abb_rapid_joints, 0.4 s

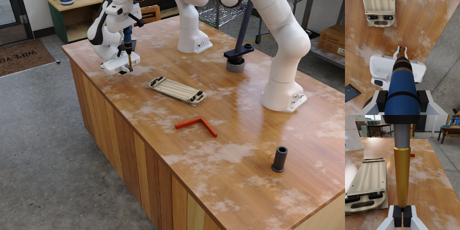R joints 11 41 -12 115 82 94 23, 561 -170 96, -17 98 -14, 98 17 0, 2. L joints 32 37 21 73 -13 73 -15, 560 -165 292, 0 2 -100, 93 37 1, 37. Camera 1173 1180 917, -43 -67 -60, -84 55 -2
T_ROB_R: MoveAbsJ [10.6,41.3,-12.3,115.2,82.1,93.7,22.6], vmax, fine, tool0;
T_ROB_R: g_MoveTo 1.8;
T_ROB_L: MoveAbsJ [31.8,36.7,21.0,73.3,-13.3,73.3,-14.7], vmax, fine, tool0;
T_ROB_L: g_MoveTo 36.8;

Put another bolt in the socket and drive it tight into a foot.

T_ROB_R: g_MoveTo 0.0;
T_ROB_L: MoveAbsJ [31.8,36.5,21.1,72.6,-13.1,74.2,-14.9], vmax, fine, tool0;
T_ROB_L: g_MoveTo 0.0;
